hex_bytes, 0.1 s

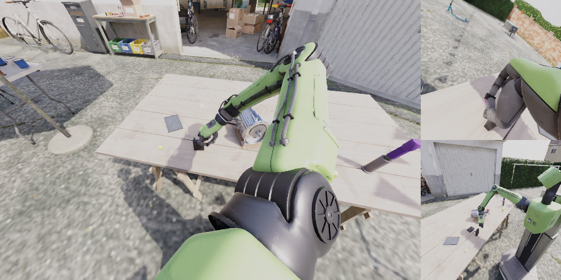R -21 545 425, -15 98 -9, -92 -17 -36, 0, tips 17 35 106, 19 55 108, 6 45 64, -10 43 57. Base. Head -48 50. Camera 644, 0 77 64, 100 0 0

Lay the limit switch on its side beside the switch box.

85D81380680184B7AEFFF800800800800800800800800800800800800800800800800800
